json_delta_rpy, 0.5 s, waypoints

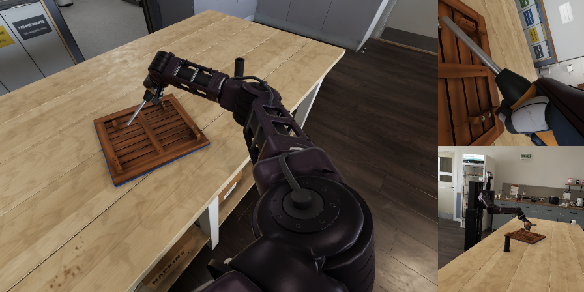R 637 -406 852, 10 -42 -90, 98 18 3, 0, tips 31 50 88, 17 31 69, 5 25 65, -7 21 62, -18 23 63. Base. Head -51 50. Camera 100 -63 1300, 41 -50 -77, -77 -63 0

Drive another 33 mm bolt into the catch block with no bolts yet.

{"arm": {"position": {"x": -23.6, "y": -3.7, "z": -39.6}, "rotation": {"roll": 7.2, "pitch": 9.1, "yaw": -15.6}, "thumb": {"thumb_x": -2.0, "thumb_y": 10.6, "thumb_z": -6.6}, "index": {"index_x": 0.0, "index_y": 5.0, "index_z": -25.0}, "middle": {"middle_x": -1.0, "middle_y": 13.1, "middle_z": -18.7}, "ring": {"ring_x": -1.0, "ring_y": 14.0, "ring_z": -18.0}, "little": {"little_x": -1.0, "little_y": 10.0, "little_z": -27.0}}}
